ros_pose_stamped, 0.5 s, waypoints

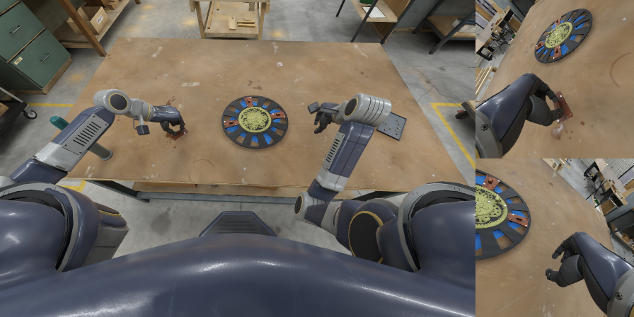R 471 -300 863, 0 0 -100, 98 -18 0, 14, tips 15 27 124, 15 67 125, 6 44 74, -10 40 66, -22 39 59. L 482 246 819, 1 0 -100, -57 82 0, 6, tips 15 -32 124, 16 -59 125, 7 -45 63, -11 -43 56, -22 -42 51. Base. Head 0 64. Camera 95 1 1350, 44 0 -90, 0 -100 0
right_pose: {position: {x: 0.4713, y: -0.2998, z: 0.8627}, orientation: {x: -0.767, y: -0.642, z: 0.000, w: 0.000}}
right_gripper: {position: 0.0138}
right_thumb: {thumb_x: 0.0149, thumb_y: 0.0268, thumb_z: 0.1241}
right_index: {index_x: 0.0148, index_y: 0.0674, index_z: 0.1253}
right_middle: {middle_x: 0.0063, middle_y: 0.0436, middle_z: 0.0739}
right_ring: {ring_x: -0.0098, ring_y: 0.0399, ring_z: 0.0659}
right_little: {little_x: -0.0216, little_y: 0.0393, little_z: 0.0590}
left_pose: {position: {x: 0.4816, y: 0.2456, z: 0.8187}, orientation: {x: -0.301, y: 0.953, z: 0.000, w: 0.003}}
left_gripper: {position: 0.0057}
left_thumb: {thumb_x: 0.0149, thumb_y: -0.0317, thumb_z: 0.1244}
left_index: {index_x: 0.0156, index_y: -0.0594, index_z: 0.1253}
left_middle: {middle_x: 0.0068, middle_y: -0.0454, middle_z: 0.0630}
left_ring: {ring_x: -0.0106, ring_y: -0.0428, ring_z: 0.0557}
left_little: {little_x: -0.0216, little_y: -0.0421, little_z: 0.0506}
base: {forward: 0.0000, left: 0.0000, turn_left: 0.000}
head: {pan: 0.001, tilt: 1.111}

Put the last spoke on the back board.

right_pose: {position: {x: 0.4714, y: -0.3003, z: 0.8624}, orientation: {x: -0.767, y: -0.642, z: 0.000, w: 0.001}}
right_gripper: {position: 0.0137}
right_thumb: {thumb_x: 0.0151, thumb_y: 0.0269, thumb_z: 0.1241}
right_index: {index_x: 0.0148, index_y: 0.0672, index_z: 0.1253}
right_middle: {middle_x: 0.0063, middle_y: 0.0431, middle_z: 0.0736}
right_ring: {ring_x: -0.0098, ring_y: 0.0399, ring_z: 0.0660}
right_little: {little_x: -0.0215, little_y: 0.0390, little_z: 0.0586}
left_pose: {position: {x: 0.4767, y: 0.0725, z: 0.8242}, orientation: {x: -0.563, y: 0.826, z: 0.000, w: 0.002}}
left_gripper: {position: 0.0000}
left_thumb: {thumb_x: 0.0158, thumb_y: -0.0448, thumb_z: 0.1208}
left_index: {index_x: 0.0174, index_y: -0.0474, index_z: 0.1212}
left_middle: {middle_x: 0.0068, middle_y: -0.0455, middle_z: 0.0630}
left_ring: {ring_x: -0.0108, ring_y: -0.0431, ring_z: 0.0555}
left_little: {little_x: -0.0212, little_y: -0.0421, little_z: 0.0505}
head: {pan: -0.001, tilt: 1.110}
